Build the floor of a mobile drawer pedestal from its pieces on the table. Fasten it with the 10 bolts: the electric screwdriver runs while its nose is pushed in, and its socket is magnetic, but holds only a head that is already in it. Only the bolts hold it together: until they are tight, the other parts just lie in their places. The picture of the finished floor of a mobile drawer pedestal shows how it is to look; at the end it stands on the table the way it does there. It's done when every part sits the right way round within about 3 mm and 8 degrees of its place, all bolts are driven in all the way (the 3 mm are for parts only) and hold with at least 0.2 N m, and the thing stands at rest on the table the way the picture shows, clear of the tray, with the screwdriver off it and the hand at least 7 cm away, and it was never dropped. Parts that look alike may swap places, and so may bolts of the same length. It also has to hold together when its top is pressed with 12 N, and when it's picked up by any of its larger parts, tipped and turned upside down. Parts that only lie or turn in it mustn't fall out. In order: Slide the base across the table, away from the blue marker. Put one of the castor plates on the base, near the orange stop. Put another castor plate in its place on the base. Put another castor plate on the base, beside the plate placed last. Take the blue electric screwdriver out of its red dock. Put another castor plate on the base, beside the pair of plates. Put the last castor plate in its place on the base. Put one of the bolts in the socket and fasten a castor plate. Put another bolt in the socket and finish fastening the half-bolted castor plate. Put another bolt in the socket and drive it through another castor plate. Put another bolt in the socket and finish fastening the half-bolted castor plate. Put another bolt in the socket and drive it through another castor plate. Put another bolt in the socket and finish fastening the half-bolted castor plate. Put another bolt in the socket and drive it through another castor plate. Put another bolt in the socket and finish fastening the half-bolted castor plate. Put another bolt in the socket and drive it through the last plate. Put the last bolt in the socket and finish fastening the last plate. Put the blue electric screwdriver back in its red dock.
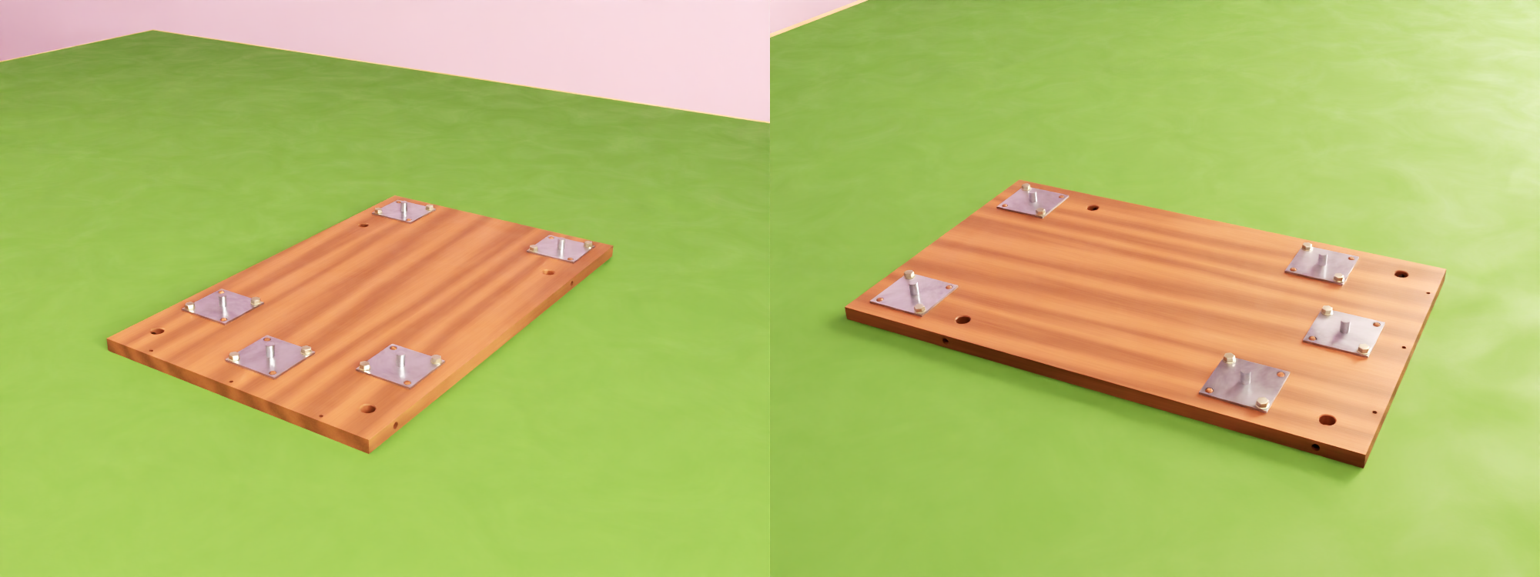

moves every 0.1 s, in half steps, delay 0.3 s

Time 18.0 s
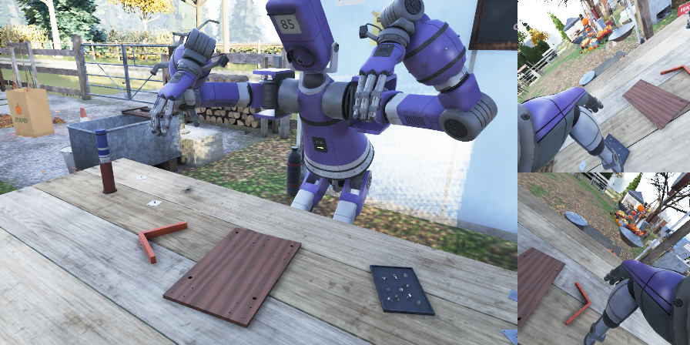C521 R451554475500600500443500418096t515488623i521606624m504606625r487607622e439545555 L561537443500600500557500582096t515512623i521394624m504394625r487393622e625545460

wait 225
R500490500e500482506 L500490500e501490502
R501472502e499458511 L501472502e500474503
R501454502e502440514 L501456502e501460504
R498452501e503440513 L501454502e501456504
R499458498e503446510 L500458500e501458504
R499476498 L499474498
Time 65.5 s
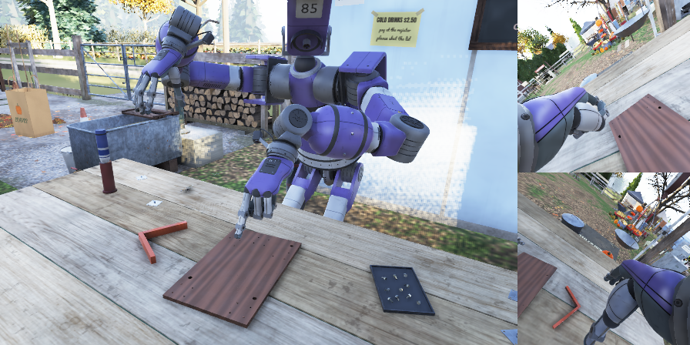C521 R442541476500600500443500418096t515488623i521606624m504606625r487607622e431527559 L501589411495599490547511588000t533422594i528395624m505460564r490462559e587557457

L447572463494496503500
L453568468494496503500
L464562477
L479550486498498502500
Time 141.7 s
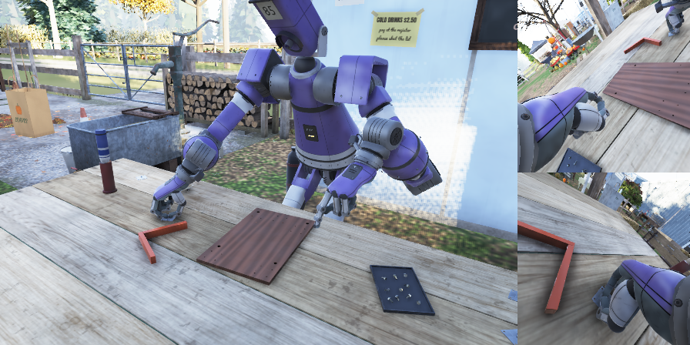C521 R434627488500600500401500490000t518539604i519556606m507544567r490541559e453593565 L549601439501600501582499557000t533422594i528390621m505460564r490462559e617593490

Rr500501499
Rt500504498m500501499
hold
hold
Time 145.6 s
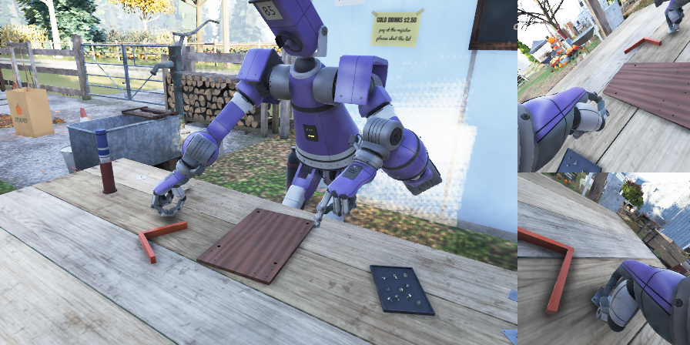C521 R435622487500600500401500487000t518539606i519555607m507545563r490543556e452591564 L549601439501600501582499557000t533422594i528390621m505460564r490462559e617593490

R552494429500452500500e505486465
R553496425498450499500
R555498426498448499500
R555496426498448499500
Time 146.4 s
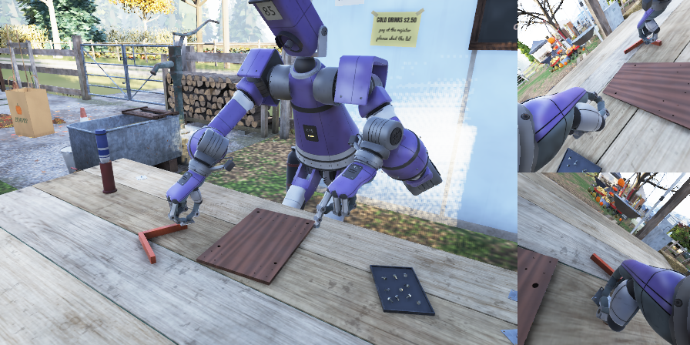C521 R454617462500600501425501433000t518539606i519555607m507545563r490543556e455586550 L549601439501600501582499557000t533422594i528390621m505460564r490462559e617593490

R547502433498454499500
R541508443498462499500
R531512456498470499500
R520516470498478499500
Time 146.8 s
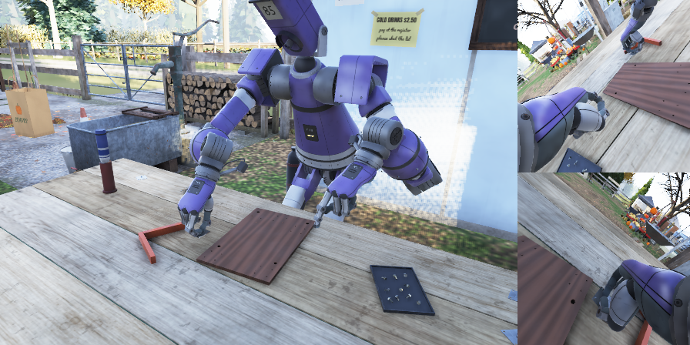C521 R465616446500600501455501411000t518539606i519555607m507545563r490543556e459581540 L550601439501600500582499557000t533422594i528390621m505460564r490462559e617593490

R511516483498488499500
R506512492
R503510497500498500500
hold
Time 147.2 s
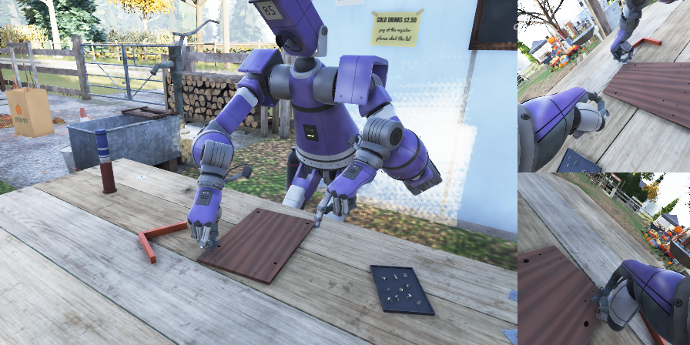C521 R472619436500600501476501403000t518539606i519555607m507545563r490543556e464578533 L550601439501600501582499557000t533422594i528390621m505460564r490462559e617593490

hold
hold
Ri501494497
hold
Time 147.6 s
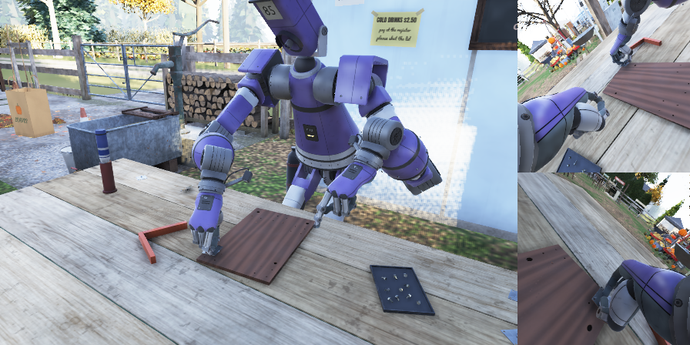C521 R473621435500600501479501402000t518539606i519555607m507545563r490543556e465578533 L549601439501600501582499557000t533422594i528390621m505460564r490462559e617593490

hold
Rt500505497
hold
hold
hold
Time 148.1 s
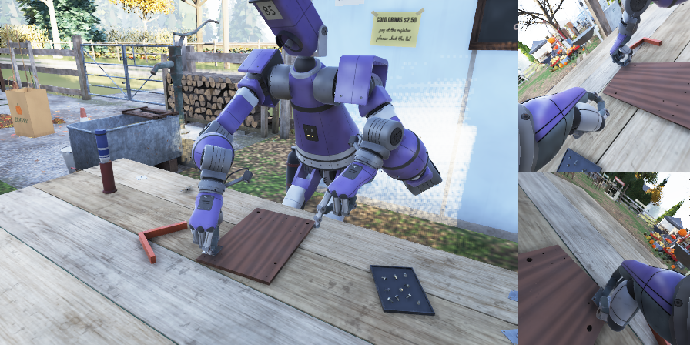C521 R473621435500600500479501402000t518539606i519555608m507545563r490543556e465578533 L549601439501600501582499557000t533422594i528390621m505460564r490462559e617593490

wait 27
R500500500499500502500
R502502501498502506500
R502506501497502510500
R503512503496504517500
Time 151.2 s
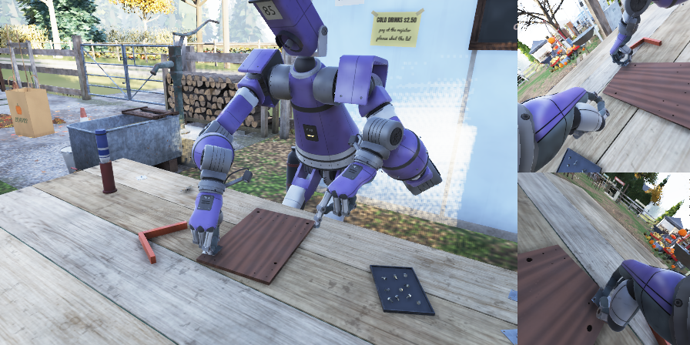C521 R473621435500600500479501402000t518539606i519555608m507545563r490543556e465578533 L549601439501600501582499557000t533422594i528390621m505460564r490462559e617593490

R502514501496504517500
R503514503497502513500
R502510501498502509500
R500508500
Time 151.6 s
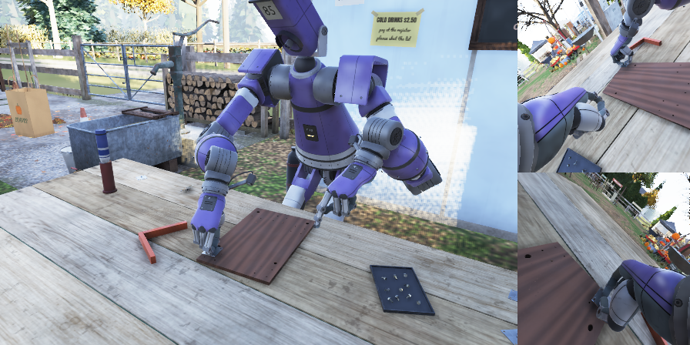C521 R473622435493600498477497403000t518539606i519555608m507545563r490543556e466579533 L549601439501600501582499557000t533422594i528390621m505460564r490462559e617593490

Ri501494496
R500504500
hold
hold
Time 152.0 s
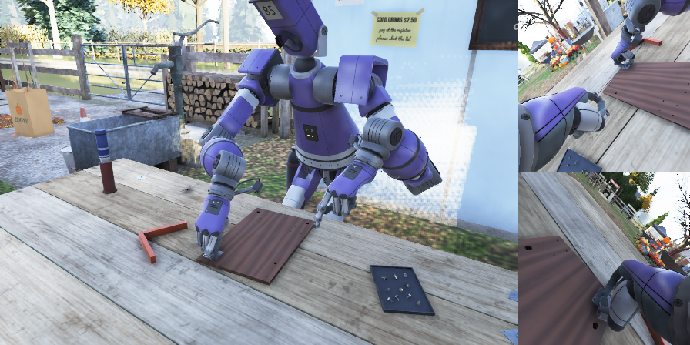C521 R473624435486599497476494403000t518539606i519555608m507545563r490543556e467581534 L549601439501600501582499557000t533422594i528390621m505460564r490462559e617593490

R500502500
hold
hold
hold
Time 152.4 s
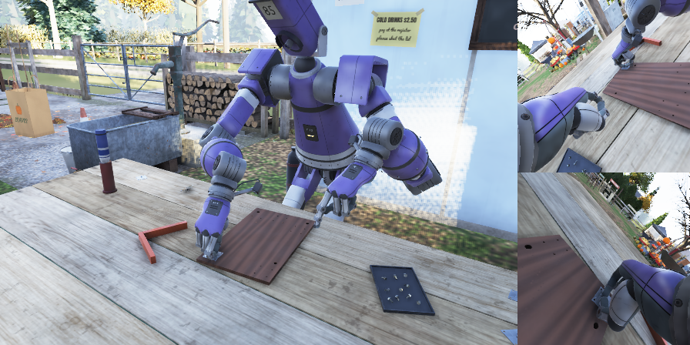C521 R473625435486599497476494403000t518539606i519555607m507545563r490543556e467581534 L549601439501600501582499557000t533422594i528390621m505460564r490462559e617593490

hold
Rt500505498
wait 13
Rt500504498i501496497
Rt500501499i500499499
Rt500499500i500501500
Rt500498500i500501500
Rt500497500i500502500
